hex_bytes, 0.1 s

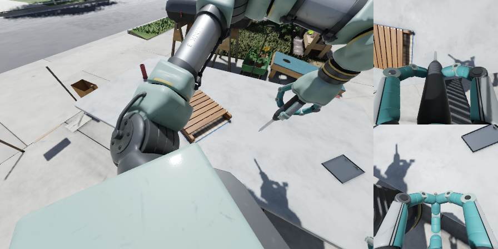R 541 509 -33, -7 72 69, 80 46 -39, 0, tips 0 -7 133, 7 4 133, -6 4 131. L 327 297 298, -3 98 20, 96 8 -25, 27, tips 0 21 132, 19 -14 133, -18 -10 132. Base. Head 64 50. Camera 1353, 0 77 64, 100 0 0

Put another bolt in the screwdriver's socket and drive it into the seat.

82D7368918A68D87AFFFF8008008008008008008008008008AB73287582183A885E89800800800800800800800800800800800800800800
